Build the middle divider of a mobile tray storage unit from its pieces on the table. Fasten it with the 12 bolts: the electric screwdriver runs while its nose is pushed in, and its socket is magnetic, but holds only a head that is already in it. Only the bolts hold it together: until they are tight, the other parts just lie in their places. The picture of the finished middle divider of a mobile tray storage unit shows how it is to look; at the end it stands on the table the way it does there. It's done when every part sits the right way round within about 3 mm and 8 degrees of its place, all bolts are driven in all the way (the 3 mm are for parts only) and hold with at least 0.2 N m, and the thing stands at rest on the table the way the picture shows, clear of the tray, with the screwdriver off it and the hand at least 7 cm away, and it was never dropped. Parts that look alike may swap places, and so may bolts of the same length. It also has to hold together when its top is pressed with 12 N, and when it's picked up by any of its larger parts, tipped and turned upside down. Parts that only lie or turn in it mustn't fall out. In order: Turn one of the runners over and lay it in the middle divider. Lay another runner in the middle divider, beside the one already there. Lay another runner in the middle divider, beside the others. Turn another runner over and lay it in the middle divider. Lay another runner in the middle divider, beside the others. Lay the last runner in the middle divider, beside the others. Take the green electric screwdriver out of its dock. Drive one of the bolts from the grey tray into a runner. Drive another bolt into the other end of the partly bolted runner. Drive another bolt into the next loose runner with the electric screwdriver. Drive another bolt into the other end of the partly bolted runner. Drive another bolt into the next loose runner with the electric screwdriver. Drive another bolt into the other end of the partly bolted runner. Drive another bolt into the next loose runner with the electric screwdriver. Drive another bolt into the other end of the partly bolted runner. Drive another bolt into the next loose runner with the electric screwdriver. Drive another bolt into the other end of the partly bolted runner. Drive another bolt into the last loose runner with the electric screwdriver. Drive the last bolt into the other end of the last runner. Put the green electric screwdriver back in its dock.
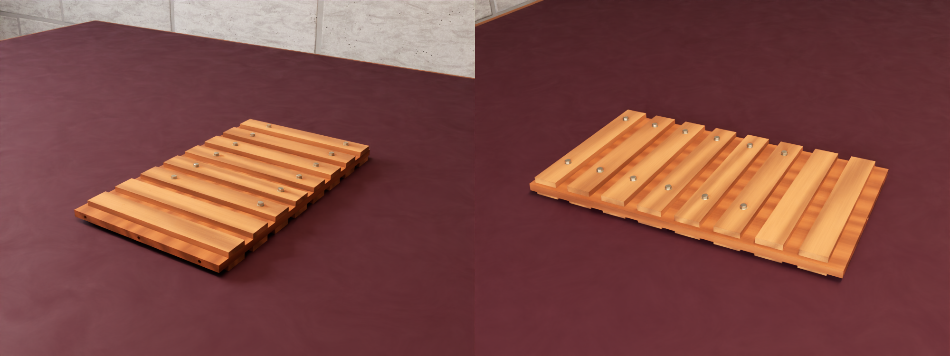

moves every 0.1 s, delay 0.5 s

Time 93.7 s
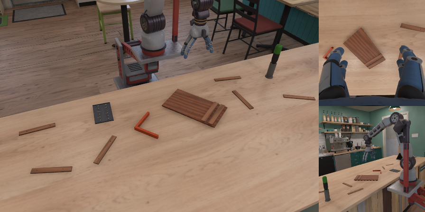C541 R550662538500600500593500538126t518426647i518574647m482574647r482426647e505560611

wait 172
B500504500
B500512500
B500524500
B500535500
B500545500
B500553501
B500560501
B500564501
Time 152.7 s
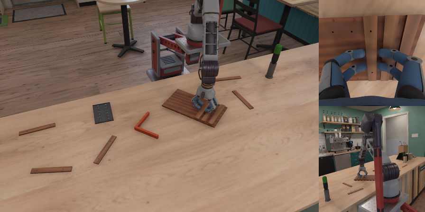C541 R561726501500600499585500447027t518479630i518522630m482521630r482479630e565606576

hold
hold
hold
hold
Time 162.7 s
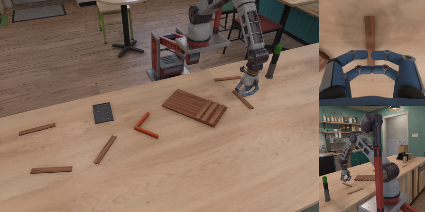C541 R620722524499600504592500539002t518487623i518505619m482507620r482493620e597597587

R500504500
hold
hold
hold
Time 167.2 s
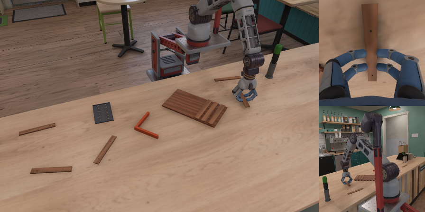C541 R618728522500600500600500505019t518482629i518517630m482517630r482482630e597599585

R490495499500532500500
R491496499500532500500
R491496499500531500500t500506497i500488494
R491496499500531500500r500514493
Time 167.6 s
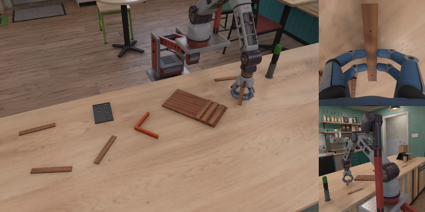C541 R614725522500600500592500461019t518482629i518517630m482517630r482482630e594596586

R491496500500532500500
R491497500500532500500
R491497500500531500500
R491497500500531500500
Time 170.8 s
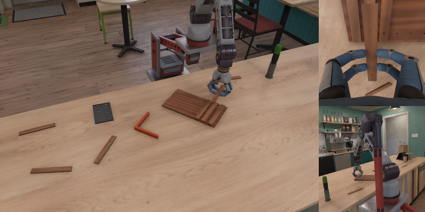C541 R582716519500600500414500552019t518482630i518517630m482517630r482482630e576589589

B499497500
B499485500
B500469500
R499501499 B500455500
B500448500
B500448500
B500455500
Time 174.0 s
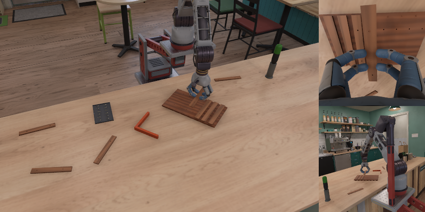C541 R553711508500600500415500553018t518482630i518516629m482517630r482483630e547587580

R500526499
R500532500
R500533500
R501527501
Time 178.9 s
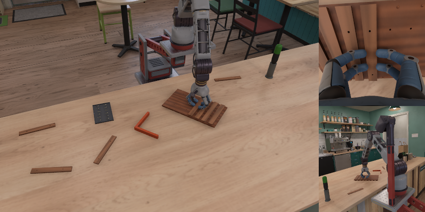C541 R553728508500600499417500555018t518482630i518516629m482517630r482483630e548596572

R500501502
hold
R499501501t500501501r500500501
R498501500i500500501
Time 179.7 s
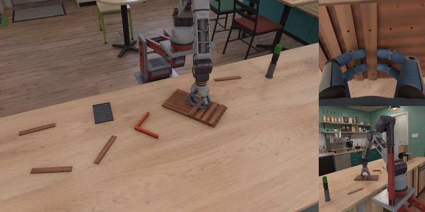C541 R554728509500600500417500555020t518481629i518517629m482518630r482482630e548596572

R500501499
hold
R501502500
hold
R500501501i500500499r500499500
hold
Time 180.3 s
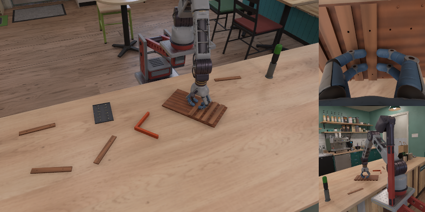C541 R553728508500600499417500555020t518482630i518518630m482518630r482482630e548596572

Rm500499500
Rm500499501
Rr500499501
Ri500500501
hold
R500500500
Rt500498500i500502500m500502500r500497500
R500500500t500497500m500503500r500496500
Rt500497500i500502500m500504500r500496500
Rm500502500
Rt500498500i500501500
R500498500
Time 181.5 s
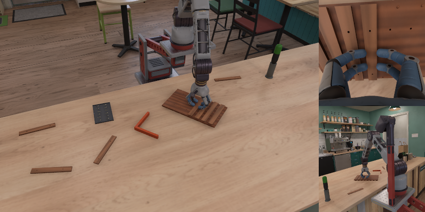C541 R553728508500600500417500555020t518482631i518518630m482518631r482482631e548596572

R500496500
R500493500
R500491500t500501500r500501500
R500491500
R500493500
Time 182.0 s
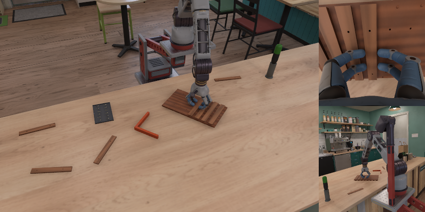C541 R553728508500600500417500555025t518479630i518520630m482521631r482479630e548595572

R500495500
R500496500
hold
hold
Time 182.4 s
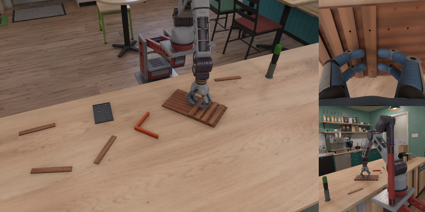C541 R553725508500600500417500555026t518478630i518520630m482521631r482478630e548594573

hold
hold
hold
hold
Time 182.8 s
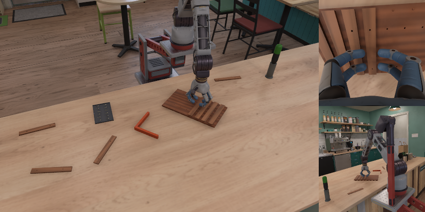C541 R553723508500600500417500555025t518479630i518520630m482521631r482479630e548593574

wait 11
Rt500499500i500501500m500501499r500499500
R502496502500498499500t500496500i500505500m500504499r500496500
R504491505500496499500t500492500i500508500m500508500r500492500
R508487510500492499500t500490502i500511501m500510501r500490501
R514487516500487499500t500490504i500511505m500511505r500489505
R520488522500481498500
R524490528500476496500
R525491530500473496500r500498501
R526491530500471496500
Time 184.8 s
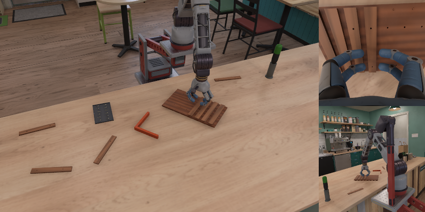C541 R554721509501600499415501553033t518475630i518524630m482524630r482476630e548591576

R525493529499469495500
R524494529498469495500t500500501
R523495528498469495500
R523495527498469495500
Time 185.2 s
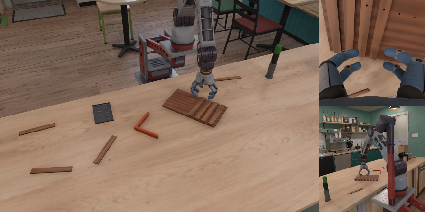C541 R562716518504600500404504529054t518465634i518535635m482535635r482465635e551585582

R522496526497469495500t500499500
R522497525497469495500
R522497525496469495500
R522497526496469494500
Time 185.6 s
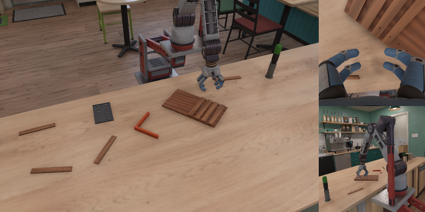C541 R573713531510600501402510485054t518465635i518535635m482535635r482465635e554579590

R522496526495469494500
R523497526495469495500
R525497528494469495500
R526498530494470494500
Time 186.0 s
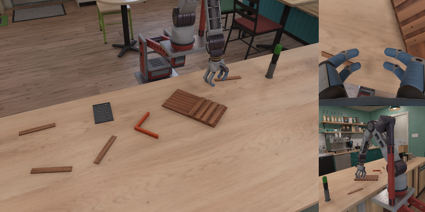C541 R583711542516599502419514443055t518465635i518535635m482535635r482465635e557575597

R526497530494472494500
R525498530494473495500
R523499527494477495500
R520500524496483496500
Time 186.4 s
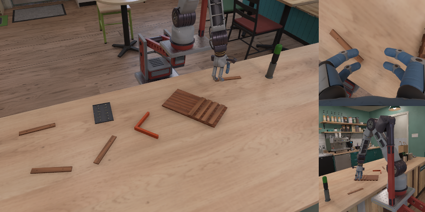C541 R593710553522598504454513412055t518464635i518535635m482535635r482465635e560572603

R516502518497488497500
R511503513498492498500
R507503508499495499500
R505503506499497499500
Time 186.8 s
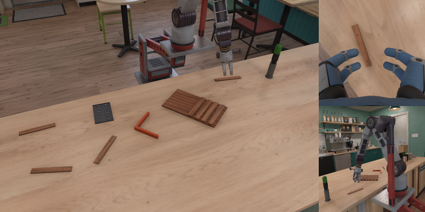C541 R604709566527596505495506400055t518464635i518535635m482535635r482465635e564569609

R503502503500498499500
hold
R500500500
hold
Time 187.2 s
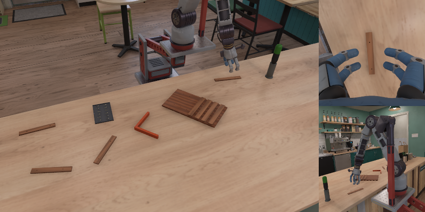C541 R611709574530595505515501401055t518464635i518535635m482535635r482465635e567568612

hold
hold
hold
hold
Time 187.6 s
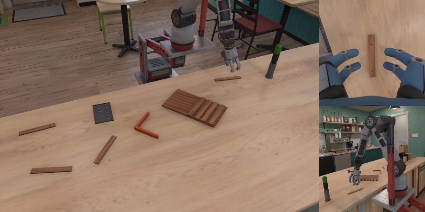C541 R612710576531595506518500402055t518464635i518535635m482535635r482465635e568569612

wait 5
R500501500t500502498i500499498m500498498r500502498
R498505500499500502500t500506495i500495495m500495495r500505495
R496509500499500505500t500509496i500492496m500492496r500508496
R495512499499499508500i500495499m500495499r500505499
R494514498498499510500t500502501i500494498m500494498r500506498
R493517499497500512500t500506496i500486493m500486493r500515493
R493518500497500514500t500519491i500472485m500472485r500528485
R494518499497500513500t500517492i500477489m500478489r500522489
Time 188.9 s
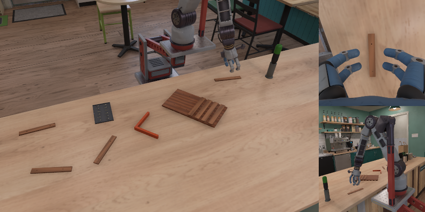C541 R612711576529596505518500402048t518468632i518532632m482532632r482468632e568569612

R495519498498500511500t500508498i500490498m500490498r500509498
R495520499499500507500t500488506i500518510m500516509r500484509
R496520499499500503500i500519509m500517509r500483509
R497515500i500516507
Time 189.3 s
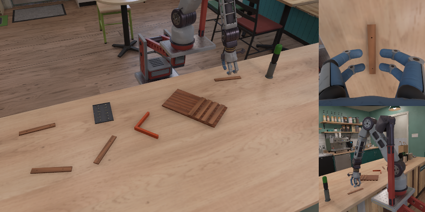C541 R609718575514599502519500402029t518476629i518521628m482520627r482480627e573572609

R499511500m500507503
R500506500t500499501m500503501
R500504500
R499502500i500501500
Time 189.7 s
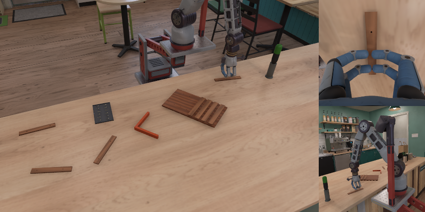C541 R606726575501600500519500402014t518482628i518513627m482513626r482487626e581577605

hold
hold
hold
hold
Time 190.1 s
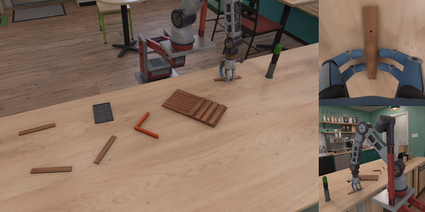C541 R606731575500600500519500402031t518476631i518523631m482523630r482477630e583580602

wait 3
R500501500
R500502500
R501503500
R501502500
R500502500
R500502500
R500500500
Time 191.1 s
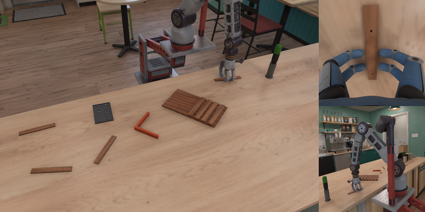C541 R606731575500600500519500402032t518476631i518524631m482524630r482477630e583580602

Rt500501500
hold
hold
hold
hold
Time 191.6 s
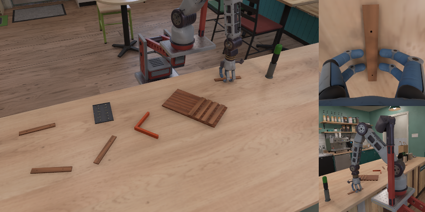C541 R606732575500600500519500402032t518476631i518524630m482524630r482477630e584581601

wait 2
R500501500
R500502500t500501500i500499500m500499500r500501500
Rt500505500i500495500m500495500r500504500
R500502500
Ri500495500r500504500
Rt500502500i500495500m500496500r500504500
Rr500504501
Rt500499499i500497499m500497499r500502499
Rt500506496i500488494m500488494r500512494
Rt500512493i500480488m500480488r500520488
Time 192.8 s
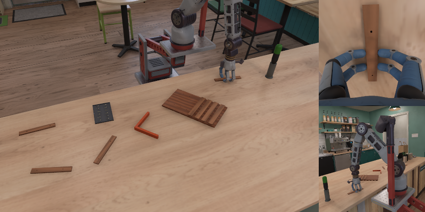C541 R606732575500600500519500402023t518481630i518520630m482520630r482480630e584581601

Rt500513493i500479487m500479487r500522487
R500500500i500480488m500480488r500521488
R500498500t500511494i500481489m500481489r500520489
R500496500r500519489
R500494500t500510495i500483491m500483491r500518490
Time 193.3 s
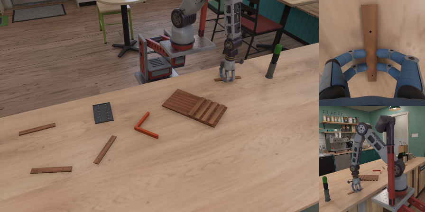C541 R606732575500600500519500402019t518482629i518517629m482517629r482482629e584581601

R499490499i500484491m500484491
R497486498t500509496m500485492r500517491
R493482494500503500500i500485492r500516491
R489480488500508500500t500508496m500486493r500516492
R482480482500515500500i500486493r500515492
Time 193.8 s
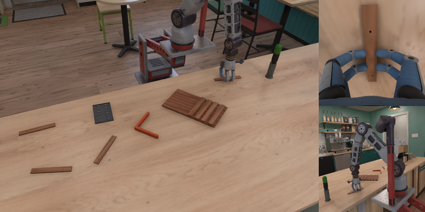C541 R606731575500600500519500402019t518482629i518517629m482517629r482482630e584581602

R477481476500523500500i500487493m500487493
R475485473500528500500t500507496
R474489473500530501500r500514492
R475492475500531501500
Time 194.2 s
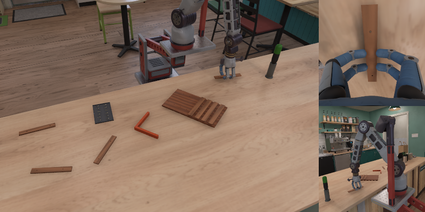C541 R604726574501600500518499402019t518482630i518517630m482517629r482482630e580577604

R476494476500532500500
R477496476500532500500
R478497477500531501500
R479497478500531501500
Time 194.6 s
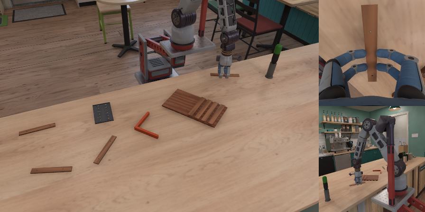C541 R595718564501600500487500401019t518482630i518517630m482517629r482482630e571573605

R479498478500531500500
R478499479500531500500
R478500479500531501500
R478500478499532501500
